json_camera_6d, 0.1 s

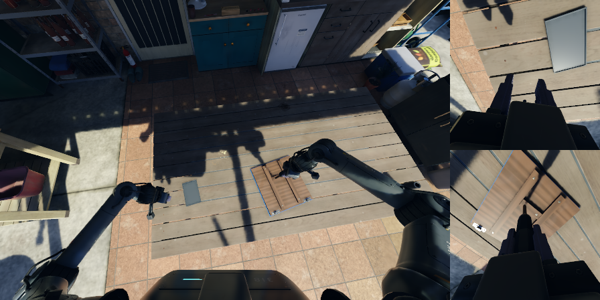R 324 118 799, -1 36 93, 36 -87 34, 29. L -330 262 823, 0 36 93, 98 18 -7, 40. Base. Head 0 69. Camera 1001, 0 -36 -93
{"right": {"position": [0.324, 0.118, 0.799], "rotation": [-0.933, -0.337, 0.124, 0.359, -0.870, 0.338], "gripper": 0.029}, "left": {"position": [-0.330, 0.262, 0.823], "rotation": [0.196, -0.914, 0.356, 0.981, 0.182, -0.072], "gripper": 0.040}, "base": [0.000, 0.000, 0.000], "head": [0.001, 1.200]}

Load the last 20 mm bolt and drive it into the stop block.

{"right": {"position": [0.324, 0.119, 0.800], "rotation": [-0.933, -0.337, 0.124, 0.359, -0.870, 0.338], "gripper": 0.000}, "left": {"position": [-0.330, 0.261, 0.823], "rotation": [0.196, -0.914, 0.356, 0.981, 0.182, -0.072], "gripper": 0.040}, "base": [0.000, 0.000, 0.000], "head": [0.002, 1.200]}
